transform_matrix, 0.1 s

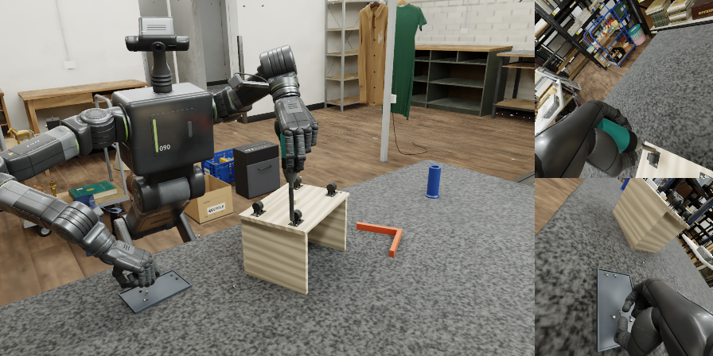R 473 -286 21, 0 0 -100, 43 90 0, 2, tips 18 35 106, 19 59 108, 7 44 74, -10 40 66, -21 39 60. L 684 12 317, 0 3 -100, -94 34 1, 29, tips 15 -20 124, 24 -64 126, 7 -64 125, -10 -43 56, -22 -42 51. Base. Camera 1336 -492 600, -77 53 -35, 57 82 -4
right matrix: -0.901 0.434 -0.002 0.473 0.434 0.901 -0.001 -0.286 0.002 -0.001 -1.000 0.021; gripper: 0.002; thumb: 0.018 0.035 0.106; index: 0.019 0.059 0.108; middle: 0.007 0.044 0.074; ring: -0.010 0.040 0.066; little: -0.021 0.039 0.060
left matrix: -0.342 -0.940 0.000 0.684 -0.939 0.342 0.030 0.012 -0.028 0.010 -1.000 0.317; gripper: 0.029; thumb: 0.015 -0.020 0.124; index: 0.024 -0.064 0.126; middle: 0.007 -0.064 0.125; ring: -0.010 -0.043 0.056; little: -0.022 -0.042 0.051
base: 0.000 0.000 0.000

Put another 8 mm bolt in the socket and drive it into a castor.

right matrix: -0.901 0.434 -0.002 0.473 0.434 0.901 -0.001 -0.286 0.001 -0.001 -1.000 0.021; index: 0.018 0.058 0.107; middle: 0.007 0.044 0.075; ring: -0.010 0.041 0.065
left matrix: -0.342 -0.940 0.000 0.683 -0.939 0.342 0.029 0.015 -0.028 0.010 -1.000 0.317; gripper: 0.014; thumb: 0.017 -0.047 0.117; index: 0.022 -0.050 0.122; middle: 0.006 -0.053 0.121; little: -0.021 -0.041 0.051
